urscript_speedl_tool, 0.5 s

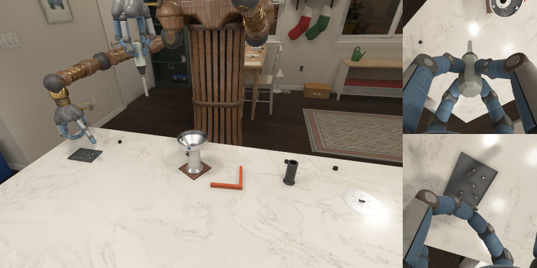R -644 560 906, 7 100 -5, -54 0 -84, 0, tips 0 -7 162, 131 0 169, 0 9 162, -131 0 169. L -238 146 821, 0 100 0, 98 0 -19, 27, tips 0 23 177, 23 0 177, 0 -24 178, -24 0 178. Base. Camera 1434, -2 53 85, 100 5 0

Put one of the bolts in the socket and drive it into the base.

speedl(in_tool([0.141, -0.059, -0.118, 0.01, 0.68, -0.01]), a=5) # right
rq_move(255) # right
set_thumb([0.000, 0.000, 0.000]) # right
set_index([0.000, 0.000, 0.000]) # right
set_middle([0.000, 0.000, 0.000]) # right
set_ring([0.000, 0.000, 0.000]) # right
speedl(in_tool([0.000, 0.000, 0.000, 0.00, 0.00, 0.00]), a=5) # left
rq_move(239) # left
set_thumb([0.000, 0.000, 0.000]) # left
set_index([0.000, 0.000, 0.000]) # left
set_middle([0.000, 0.000, 0.000]) # left
set_ring([0.000, 0.000, 0.000]) # left
set_base([0.000, 0.000, 0.000])
